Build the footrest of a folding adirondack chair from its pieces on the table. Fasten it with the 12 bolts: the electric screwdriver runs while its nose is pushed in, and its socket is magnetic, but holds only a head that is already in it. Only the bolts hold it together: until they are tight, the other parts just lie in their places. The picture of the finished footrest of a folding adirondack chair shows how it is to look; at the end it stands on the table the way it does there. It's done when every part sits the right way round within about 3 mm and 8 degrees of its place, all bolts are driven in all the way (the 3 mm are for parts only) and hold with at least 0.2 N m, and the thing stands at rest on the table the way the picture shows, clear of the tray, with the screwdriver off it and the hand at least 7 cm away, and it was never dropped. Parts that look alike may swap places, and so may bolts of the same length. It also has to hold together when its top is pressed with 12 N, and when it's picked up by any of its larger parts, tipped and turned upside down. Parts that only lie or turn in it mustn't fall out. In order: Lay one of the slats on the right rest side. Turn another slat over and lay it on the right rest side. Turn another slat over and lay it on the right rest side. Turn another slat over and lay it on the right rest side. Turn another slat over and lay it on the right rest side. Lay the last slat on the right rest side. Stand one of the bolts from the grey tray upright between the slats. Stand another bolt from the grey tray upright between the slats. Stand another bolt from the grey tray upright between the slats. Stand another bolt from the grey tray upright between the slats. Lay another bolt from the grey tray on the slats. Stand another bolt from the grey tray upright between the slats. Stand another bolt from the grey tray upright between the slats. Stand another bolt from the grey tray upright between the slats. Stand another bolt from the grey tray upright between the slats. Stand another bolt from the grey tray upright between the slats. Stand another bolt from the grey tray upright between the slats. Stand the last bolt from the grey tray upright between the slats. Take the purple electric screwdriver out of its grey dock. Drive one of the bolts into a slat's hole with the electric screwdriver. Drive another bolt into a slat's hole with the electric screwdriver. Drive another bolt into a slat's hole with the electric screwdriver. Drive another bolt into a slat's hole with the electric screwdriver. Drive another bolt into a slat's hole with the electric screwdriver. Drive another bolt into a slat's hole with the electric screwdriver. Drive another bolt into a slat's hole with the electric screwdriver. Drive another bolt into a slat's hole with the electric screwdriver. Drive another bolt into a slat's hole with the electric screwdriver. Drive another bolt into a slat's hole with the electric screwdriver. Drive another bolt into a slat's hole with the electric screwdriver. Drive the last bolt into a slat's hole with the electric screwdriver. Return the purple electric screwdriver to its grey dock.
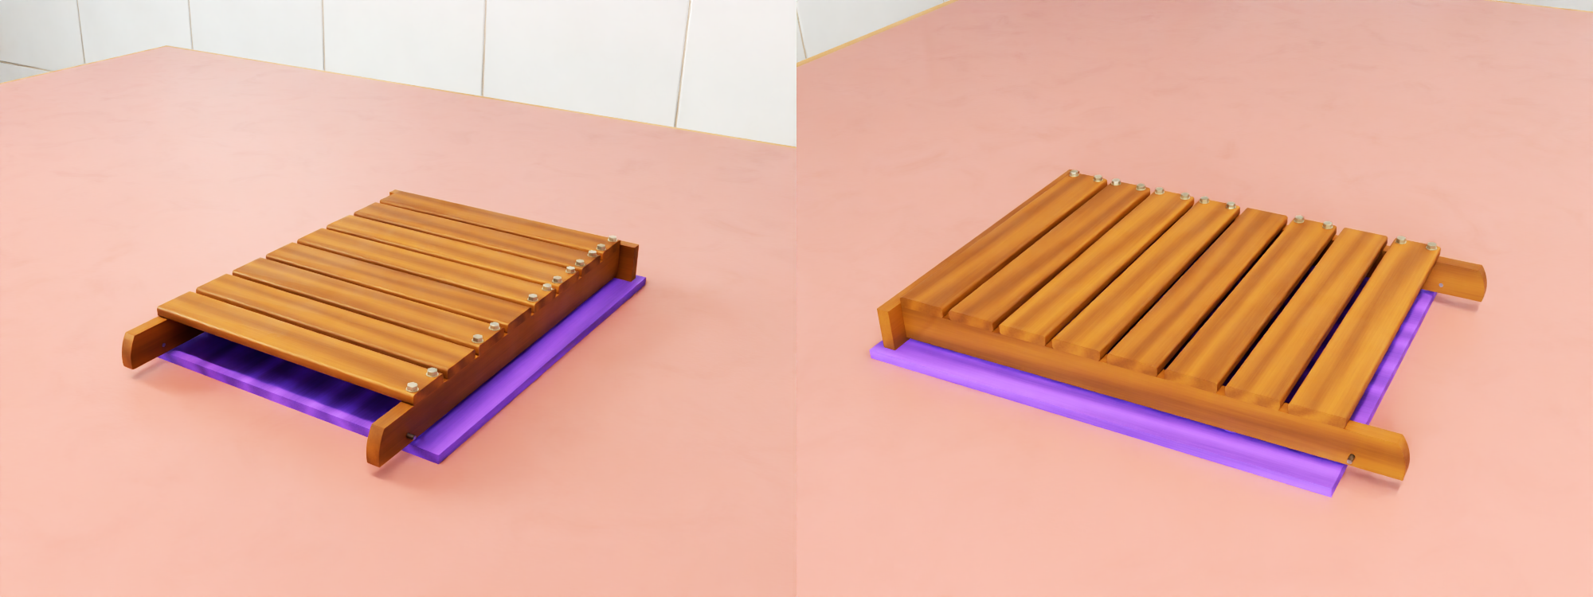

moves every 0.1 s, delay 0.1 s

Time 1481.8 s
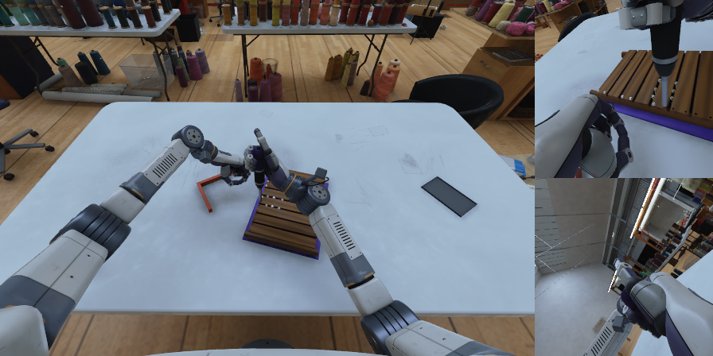C549 R480601350406473481487478597000t567596578i521537578m505537576r488535572l471545571e561634262 L475650368517594469413500451000t518459606i520448607m507455562r490457556l478458551e415603298 E500549

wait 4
R500500500
R499501499
R499502499
R499503499
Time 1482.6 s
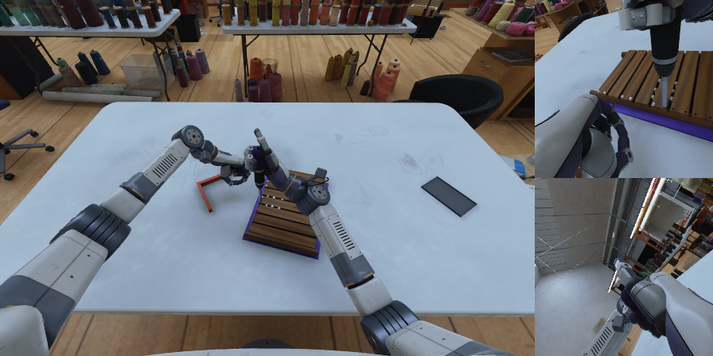C549 R480601350406473481487478597000t567596578i521537578m505537576r488535572l471545571e561634262 L475650368517594469413500451000t518459606i520448607m507455562r490457556l478458551e415603298 E500549

R499505499
R499505500499500500500
R499505500
hold
